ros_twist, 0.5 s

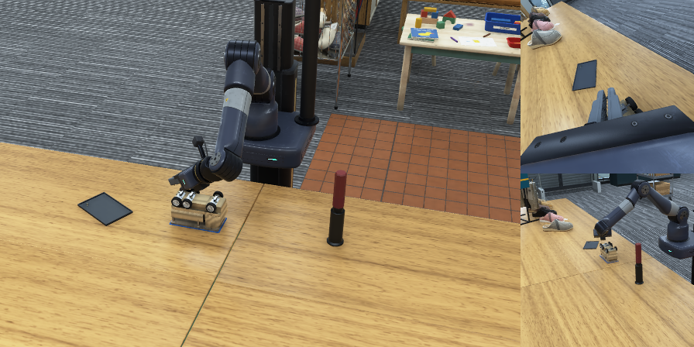R 568 -97 135, -31 -79 -53, -93 36 0, 6. Base. Camera 2003 548 1120, -82 -23 -53, -27 96 1

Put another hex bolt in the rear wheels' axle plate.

twist: {linear: {x: 0.011, y: 0.044, z: -0.025}, angular: {x: -0.18, y: 0.07, z: 0.28}}
gripper: {position: 0.000}
cmd_vel: {linear: {x: 0.000, y: 0.000}, angular: {z: 0.000}}
